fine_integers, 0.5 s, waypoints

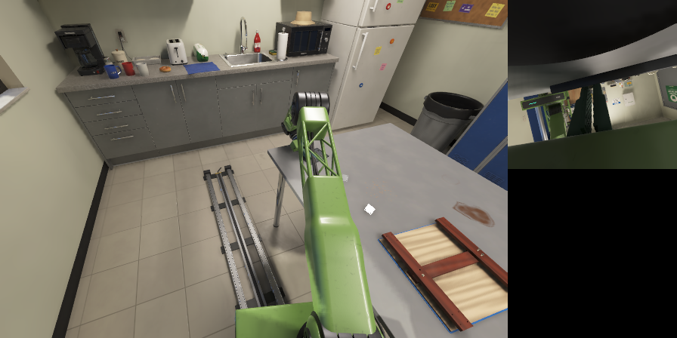R 879 -209 13, -82 -34 -45, 38 -92 0, 6. Base. Head -5 42. Camera 24 187 748, 74 -7 -67, -9 -100 0
87921,-20901,1319,24676,4921,-15165,587,0,0,0,-886,7332

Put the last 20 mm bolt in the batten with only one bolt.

87875,-20891,9021,24667,4940,-15217,0,-1,0,0,-862,7344
